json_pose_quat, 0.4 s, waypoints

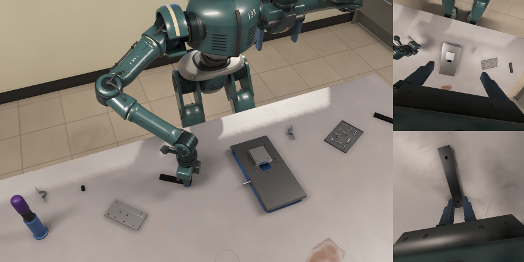R 439 -303 15, 0 0 -100, -83 56 0, 20. L 350 26 465, 0 0 -100, 0 100 0, 110. Base. Camera 1117 -523 1091, -62 23 -75, 36 93 0
{"right": {"position": [0.439, -0.303, 0.015], "rotation": [0.001, 0.468, -0.884, -0.001], "gripper": 0.020}, "left": {"position": [0.350, 0.026, 0.465], "rotation": [0.002, -0.002, -1.000, 0.000], "gripper": 0.110}, "base": [0.000, 0.000, 0.000]}

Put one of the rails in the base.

{"right": {"position": [0.443, -0.291, 0.041], "rotation": [0.000, 0.441, -0.898, -0.002], "gripper": 0.000}, "left": {"position": [0.355, 0.066, 0.434], "rotation": [0.002, 0.018, -1.000, -0.001], "gripper": 0.057}}
